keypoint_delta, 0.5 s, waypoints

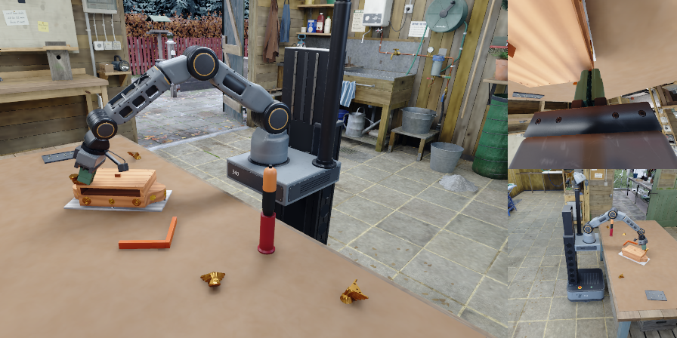R -503 441 946, -40 92 1, 0 0 -100, 4. Base. Camera 549, 1 39 92, 100 -3 0

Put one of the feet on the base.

R501502501500499495500499504
